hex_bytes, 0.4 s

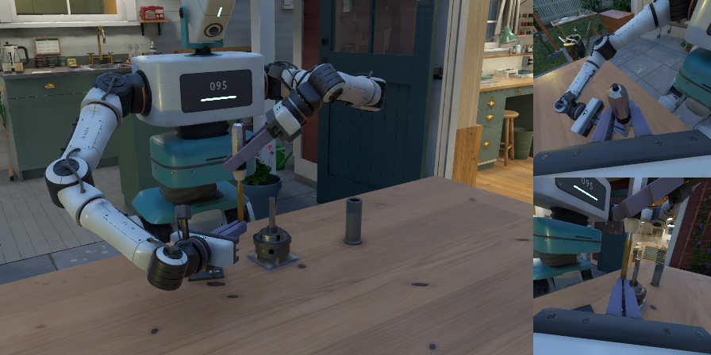R -66 435 1021, 43 9 90, 90 0 -43, 3. L -80 291 1028, -77 64 -3, -4 0 100, 30. Base. Camera 540, 0 30 95, 100 1 0

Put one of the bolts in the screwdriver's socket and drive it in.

7F98017FE7FE816804DC1800800800800800800FF0800800800
